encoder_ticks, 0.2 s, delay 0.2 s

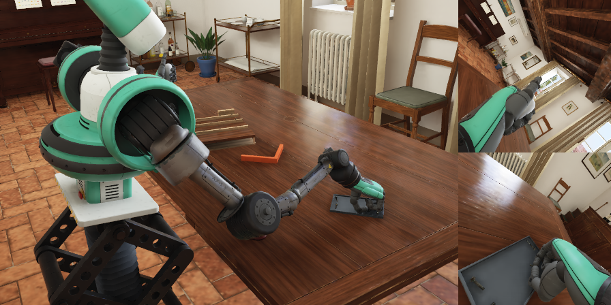R joints 40 25 -29 76 6 -67 48, 643 -271 -3, 6 -2 -100, 91 -41 6, 0, tips 18 40 105, 19 54 106, 7 44 70, -10 41 62, -22 40 56. L joints 40 96 -71 88 119 56 76, 504 656 274, 95 -17 24, -15 -98 -11, 0, tips 69 -94 79, 21 -35 77, 5 -29 66, -11 -27 63, -26 -32 68. Torso joints 232. Base. Camera -230 -1033 706, 44 79 -41, 86 -50 -4
2504,2329,1718,2918,2117,1283,2594,0,18,40,105,19,54,106,7,44,70,-10,41,62,-22,40,56,2506,3143,1242,3049,3405,2682,2917,0,69,-94,79,21,-35,77,5,-29,66,-11,-27,63,-26,-32,68,232,0,0,2048

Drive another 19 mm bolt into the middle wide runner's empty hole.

2507,2331,1720,2927,2120,1270,2590,0,18,42,104,19,52,106,7,44,69,-10,41,61,-21,40,56,2506,3149,1242,3053,3405,2679,2920,0,64,-95,80,21,-35,71,5,-31,60,-11,-29,58,-27,-34,64,232,0,0,2048
